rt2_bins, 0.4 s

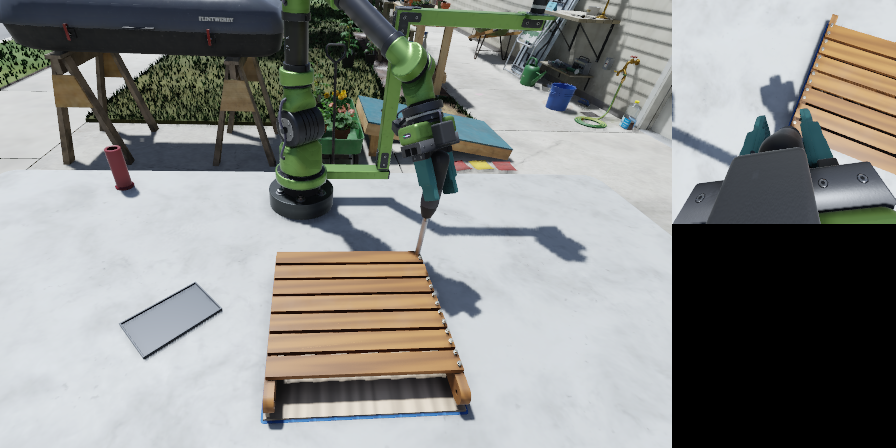R 290 251 216, 46 27 -85, 50 -86 0, 38. Camera 838 10 551, -80 8 -60, 7 100 5

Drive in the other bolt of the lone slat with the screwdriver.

0 128 128 133 128 128 128 255
